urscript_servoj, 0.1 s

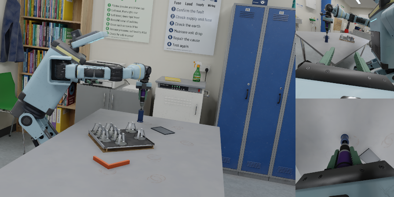R joints 120 10 -88 57 -90 93 -37, 633 -77 180, 1 0 -100, 99 -10 1, 33. L joints -26 55 44 108 -23 83 -98, 286 403 191, 24 -97 0, -97 -24 0, 62. Torso joints 390. Base. Camera 198 -2370 649, 20 96 -20, 98 -18 11
servoj([2.0945, 0.1729, -1.5415, 0.9871, -1.5658, 1.6169, -0.6545]) # right
rq_move(178) # right
servoj([-0.4525, 0.9624, 0.7723, 1.8786, -0.3956, 1.4523, -1.7046]) # left
rq_move(111) # left
set_torso([0.390])
set_base([0.000, 0.000, 0.0000])

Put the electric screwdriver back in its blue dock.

servoj([2.0719, 0.1780, -1.5497, 0.9976, -1.5772, 1.5938, -0.6494]) # right
rq_move(255) # right
servoj([-0.4527, 0.9621, 0.7723, 1.8782, -0.3956, 1.4531, -1.7050]) # left
set_base([0.000, 0.000, -0.0004])
